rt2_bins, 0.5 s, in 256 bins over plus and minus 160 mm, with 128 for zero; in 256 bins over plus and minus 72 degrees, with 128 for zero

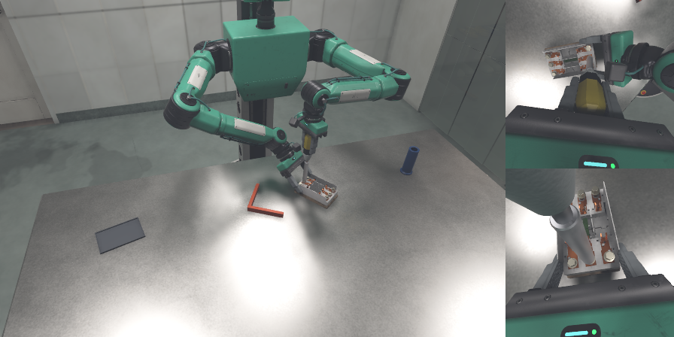R 561 20 27, 59 43 -68, 59 -81 0, 79. L 556 17 197, 0 0 -100, -96 -28 0, 33. Base. Camera 1457 -415 943, -74 19 -65, 25 97 -1

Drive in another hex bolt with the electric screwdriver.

0 128 128 128 128 128 128 96 128 128 124 128 128 128 255 128 128 128
